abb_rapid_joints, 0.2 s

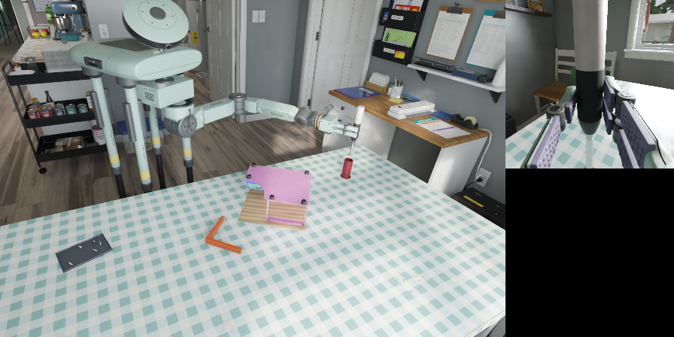R joints -87 91 88 88 119 2 -29, 884 387 236, 100 0 0, 0 -100 0, 30. Torso joints 565. Base. Camera 1198 -884 777, -47 71 -52, 83 56 3
MoveAbsJ [-87.3,90.5,88.5,88.2,119.0,1.9,-29.4], vmax, fine, tool0;
g_MoveTo 30.1;
Set_torso [565.1];
Set_base [0.0,0.0,0.0];

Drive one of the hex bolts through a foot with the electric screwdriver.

MoveAbsJ [-87.4,92.5,88.4,88.3,117.7,1.9,-29.9], vmax, fine, tool0;
g_MoveTo 0.0;
Set_base [0.0,0.2,0.0];
